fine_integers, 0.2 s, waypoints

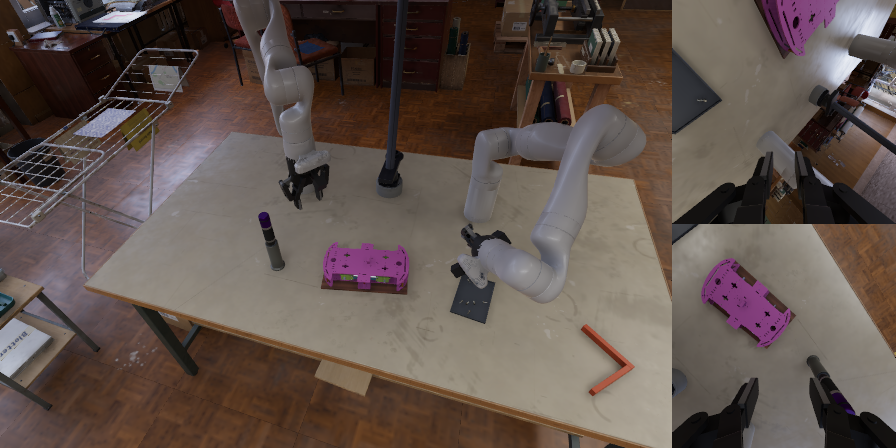R 437 -122 1059, 0 0 -100, 79 -62 0, 55. L 386 306 953, -76 -32 -56, -23 -67 70, 24. Camera 1136 250 1712, -66 -28 -69, -32 94 -8
43690,-12194,105884,-28219,-13744,24,5465,38565,30569,95316,22282,-7035,-9472,2353

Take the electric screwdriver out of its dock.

45439,-23301,104750,-23758,-20596,163,5474,38331,31235,92846,23053,-12739,-9082,1450
